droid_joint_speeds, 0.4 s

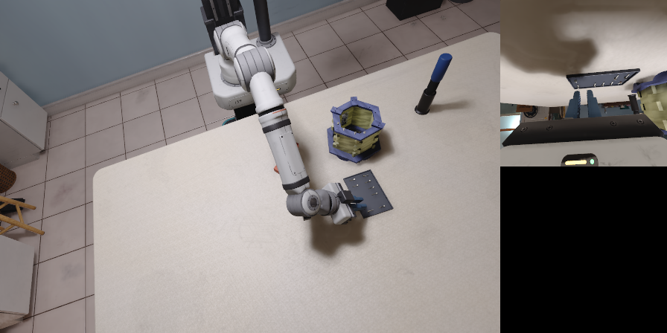R joints -4 62 65 58 67 60, 742 219 50, -2 78 -62, -100 -3 0, 12. Torso joints 419. Base. Camera 1062 -42 937, -53 -2 -85, 23 96 -17

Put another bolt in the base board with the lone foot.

[0.05, 0.21, -0.25, 0.17, 0.16, -0.07, 0.89, 0.000, 0.000, 0.000, 0.000]
